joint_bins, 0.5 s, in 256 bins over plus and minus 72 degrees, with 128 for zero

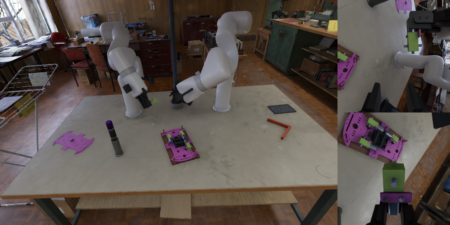R joints 12 -34 7 147 31 43 -134, 424 -151 294, 34 42 -84, 62 57 53, 19. L joints 34 -1 -13 117 55 80 -32, 404 3 305, -37 -72 -59, -37 -47 81, 36. Camera 1165 10 724, -83 -6 -55, -2 100 -8

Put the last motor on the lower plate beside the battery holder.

139 129 140 138 135 102 114 0 128 128 128 128 128 128 128 104
